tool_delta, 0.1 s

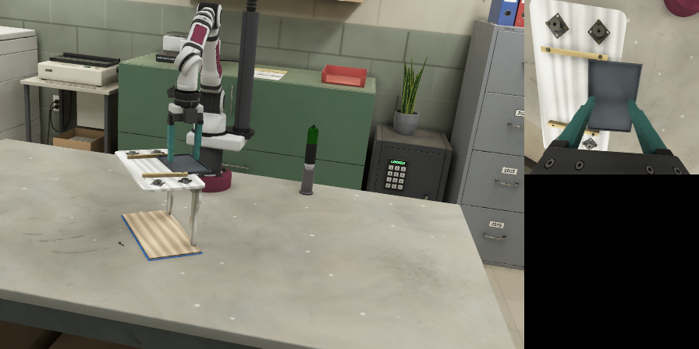R -167 453 1443, 0 100 0, 88 0 47, 60. Camera 669, 3 32 95, 100 -9 0

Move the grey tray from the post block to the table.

R500500508500500500500
